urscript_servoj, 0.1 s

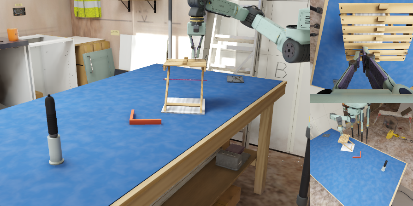R joints 38 107 -71 104 -69 103 -45, 657 137 237, 1 0 -100, 89 45 0, 5. Torso joints 617. Base. Camera -122 1554 529, 56 -77 -32, -81 -58 -1
servoj([0.6581, 1.8617, -1.2469, 1.8226, -1.2082, 1.7958, -0.7838])
rq_move(244)
set_torso([0.617])
set_base([0.000, 0.000, 0.0000])

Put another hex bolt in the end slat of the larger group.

servoj([0.6467, 1.8736, -1.2277, 1.8211, -1.1908, 1.8096, -0.7991])
rq_move(255)
